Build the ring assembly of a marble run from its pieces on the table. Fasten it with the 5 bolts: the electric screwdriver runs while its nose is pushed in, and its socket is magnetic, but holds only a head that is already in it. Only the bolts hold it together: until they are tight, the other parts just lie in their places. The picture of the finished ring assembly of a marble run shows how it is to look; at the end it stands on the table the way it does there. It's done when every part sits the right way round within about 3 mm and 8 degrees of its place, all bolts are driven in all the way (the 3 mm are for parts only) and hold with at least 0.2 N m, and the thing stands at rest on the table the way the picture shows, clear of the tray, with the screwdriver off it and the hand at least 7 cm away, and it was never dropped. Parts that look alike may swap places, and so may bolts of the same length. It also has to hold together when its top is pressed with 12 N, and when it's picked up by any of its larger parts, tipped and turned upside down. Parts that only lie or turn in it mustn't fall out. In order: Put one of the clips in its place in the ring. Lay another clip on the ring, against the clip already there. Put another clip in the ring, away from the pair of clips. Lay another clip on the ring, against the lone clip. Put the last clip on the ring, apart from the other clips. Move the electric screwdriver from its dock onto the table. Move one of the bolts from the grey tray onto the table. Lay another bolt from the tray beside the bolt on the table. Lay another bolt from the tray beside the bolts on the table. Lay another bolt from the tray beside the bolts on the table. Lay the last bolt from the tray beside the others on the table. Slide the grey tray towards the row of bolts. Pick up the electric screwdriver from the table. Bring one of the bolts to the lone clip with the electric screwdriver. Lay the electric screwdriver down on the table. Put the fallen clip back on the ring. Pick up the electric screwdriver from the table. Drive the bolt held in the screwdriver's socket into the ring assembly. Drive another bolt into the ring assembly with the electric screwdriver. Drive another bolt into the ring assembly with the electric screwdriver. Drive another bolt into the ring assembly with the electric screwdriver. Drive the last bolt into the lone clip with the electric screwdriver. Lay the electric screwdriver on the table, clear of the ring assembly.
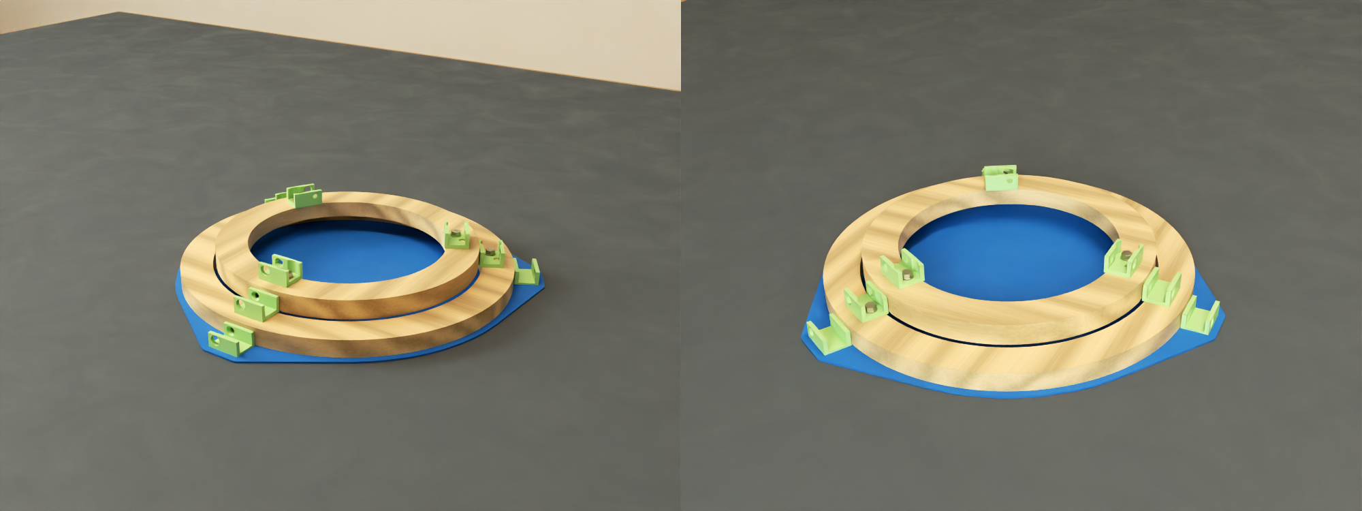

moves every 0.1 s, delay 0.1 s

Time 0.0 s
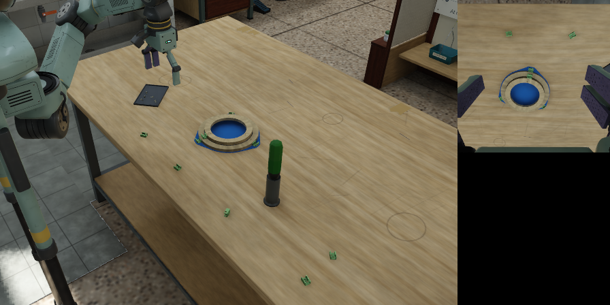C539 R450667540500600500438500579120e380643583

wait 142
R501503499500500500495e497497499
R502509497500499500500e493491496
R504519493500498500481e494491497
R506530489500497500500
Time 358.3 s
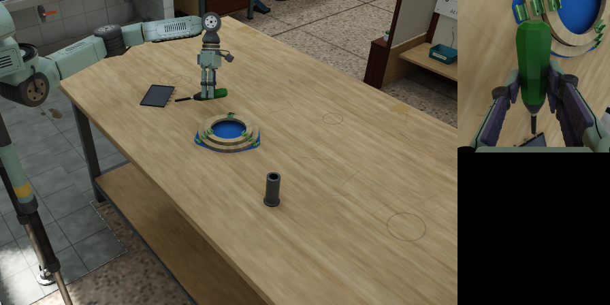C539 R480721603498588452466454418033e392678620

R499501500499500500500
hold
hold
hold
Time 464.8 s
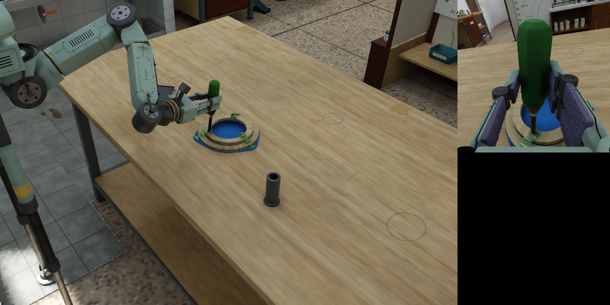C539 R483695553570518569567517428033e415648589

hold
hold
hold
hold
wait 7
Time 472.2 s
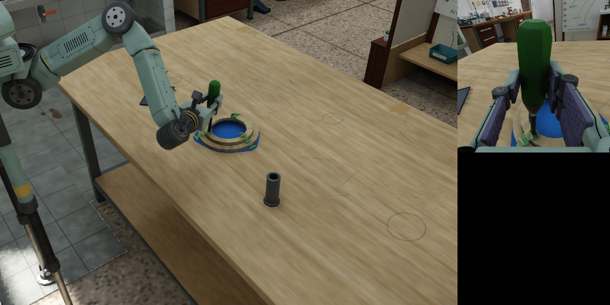C539 R484695552540511591589516458033e421635559

hold
hold
hold
hold
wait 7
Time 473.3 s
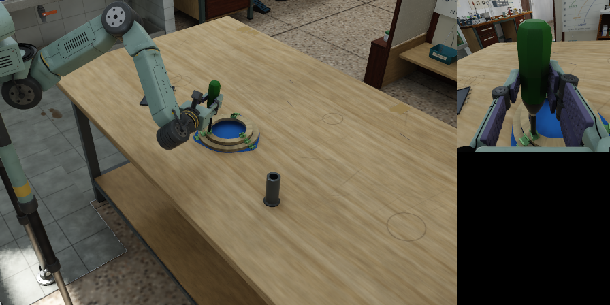C539 R484695552540511591589516458033e421635559

hold
hold
hold
hold
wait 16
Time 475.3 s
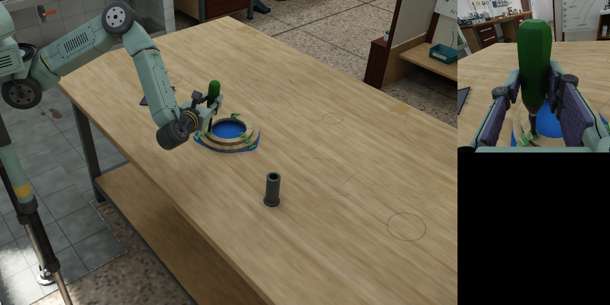C539 R484695552540511591589516458033e421635559

hold
hold
hold
hold
hold
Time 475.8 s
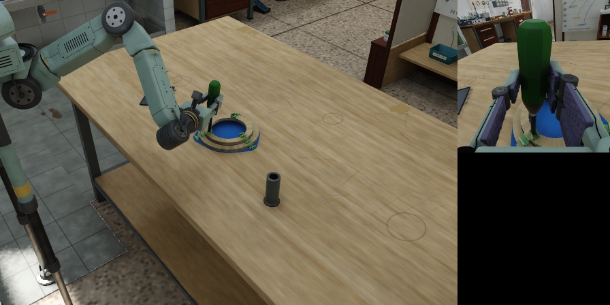C539 R484695552540511591589516458033e421635559

hold
hold
hold
hold
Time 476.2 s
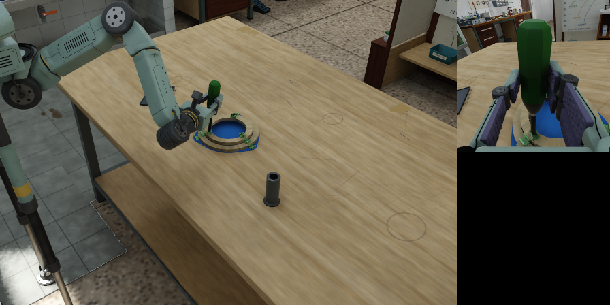C539 R484695552540512591589516458033e421635559

hold
hold
hold
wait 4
R500501500499501498500
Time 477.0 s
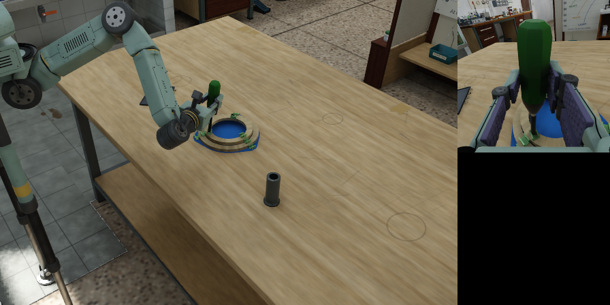C539 R484695552540512591589516458033e421635559

R500501500498507499500
R500501501497513501500e490491519
R499500500497516501500e488494529
R499500501497517501500e488497534
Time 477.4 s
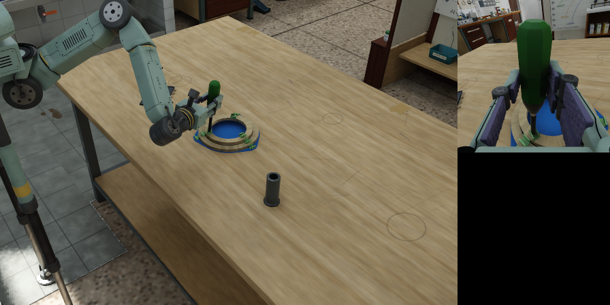C539 R484695552553514584582517446033e418633565

R499500501497517501500e487498536
R500499501497517502500e485498536
R500500501497517502500e483499535
R499500501497517502500e481498534
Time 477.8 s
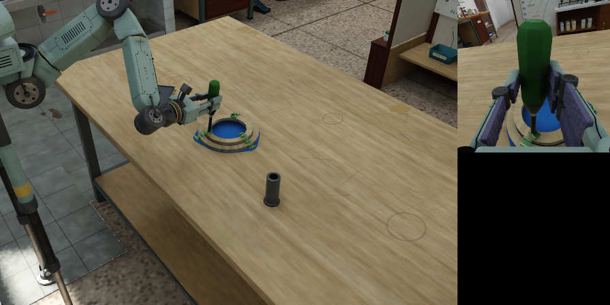C539 R484695553571519568566517427033e412632579

R499500501497517501500e479499534
R500500501497517502500e477500534
R500500501497517502500e475503535
R500501500497517502500e473507537
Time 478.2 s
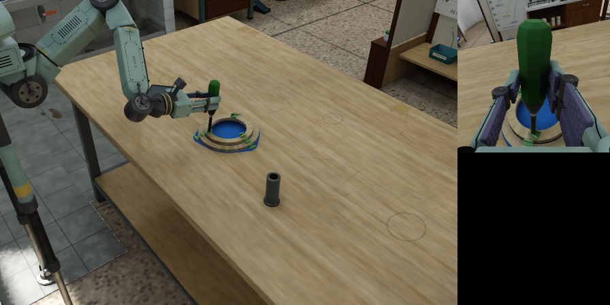C539 R483695553586523546543516411033e403631593

R500500500497517502500e471511539
R500500501497516502500e470514539
R499500501497517502500e466517540
R499500501497516501500e467519536
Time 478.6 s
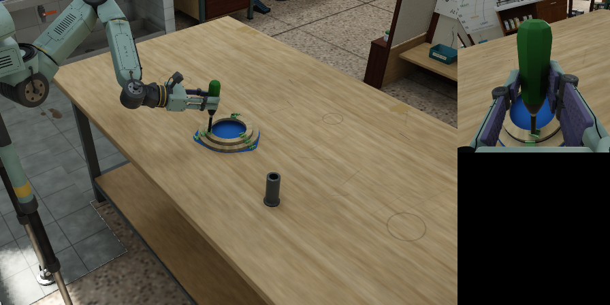C539 R483695554593527527523515404033e391636608

R499499501498510500500
hold
hold
R500499500499500500500
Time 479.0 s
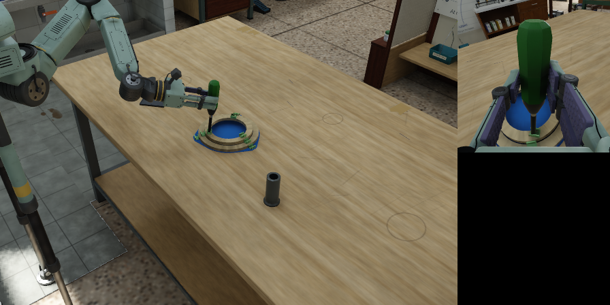C539 R483695554594528518515515402033e385639614

hold
hold
hold
hold
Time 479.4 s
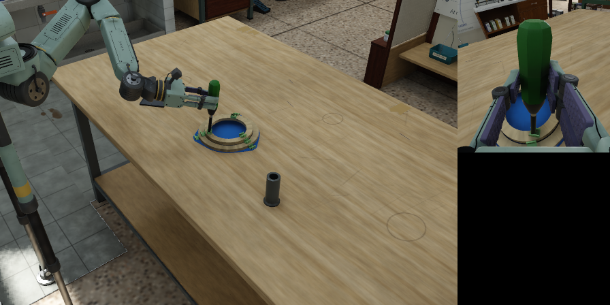C539 R483695554594528518514514402033e385639614

hold
hold
hold
hold
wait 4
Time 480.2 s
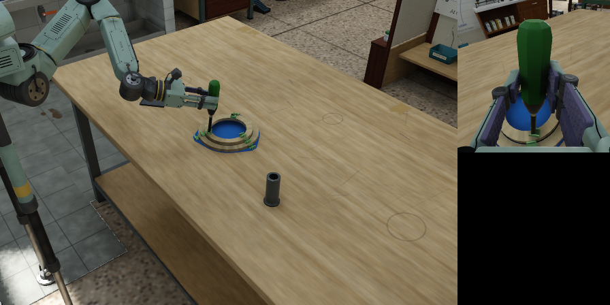C539 R483695554594528518514514402033e385639614

hold
R500499500499500499500
hold
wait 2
R500499500498500499500
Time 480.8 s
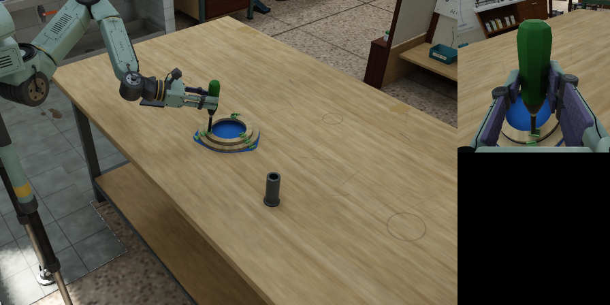C539 R483695554594528518514514402033e385639614

hold
hold
hold
hold
hold
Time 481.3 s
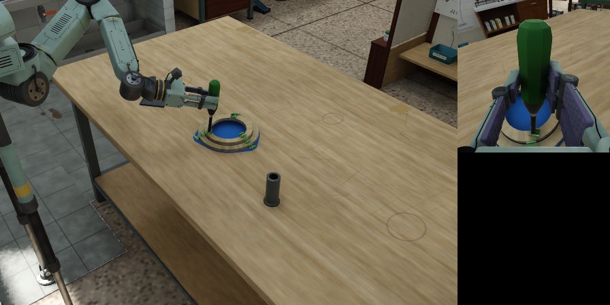C539 R483695554594528518514514402033e385639614

hold
hold
hold
hold
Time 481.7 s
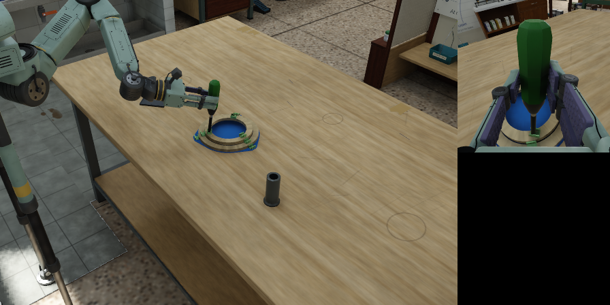C539 R483695554594528518514514402033e385639614

hold
hold
hold
hold
hold
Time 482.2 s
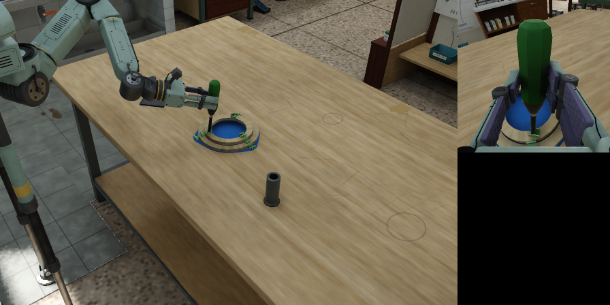C539 R483695554594528518514514402033e385639614

hold
hold
hold
hold
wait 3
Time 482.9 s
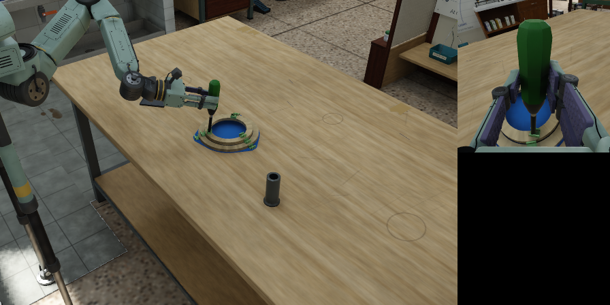C539 R483695554594528518514514402033e385639614

hold
hold
hold
hold
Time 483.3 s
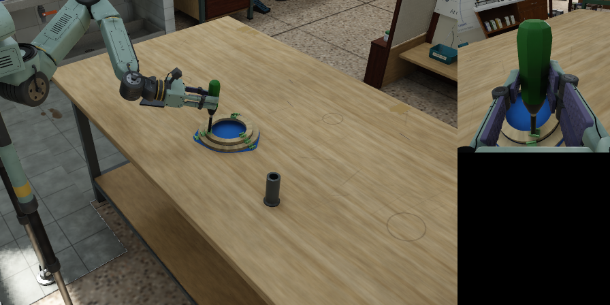C539 R483695554594528518514514402033e385639614

hold
hold
hold
hold
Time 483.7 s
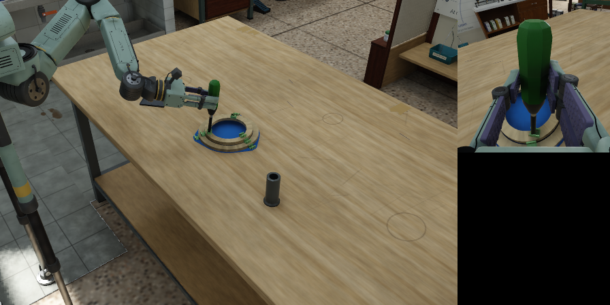C539 R483695554594528518514514402033e385639614

hold
hold
hold
hold
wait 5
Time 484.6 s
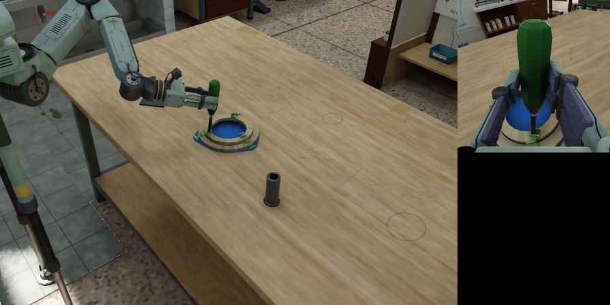C539 R483695554594528518514514402033e385639614

hold
hold
hold
hold
hold
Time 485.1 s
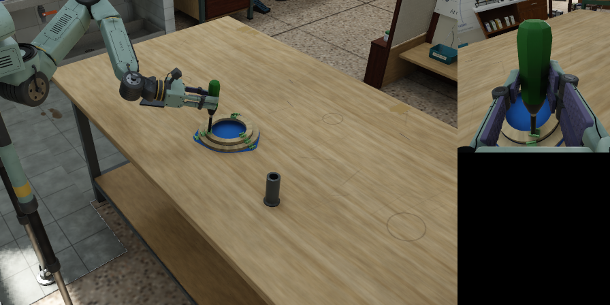C539 R483695554594528518514514402033e385639614

hold
hold
hold
hold
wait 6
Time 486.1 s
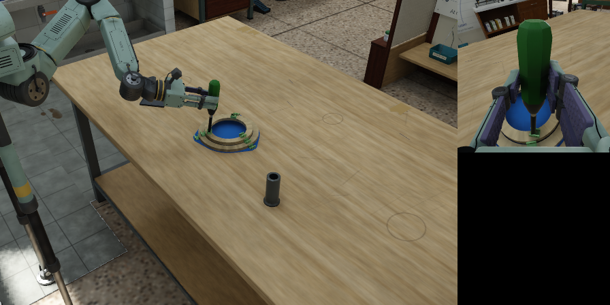C539 R483695554594528518514514402033e385639614

hold
hold
hold
hold
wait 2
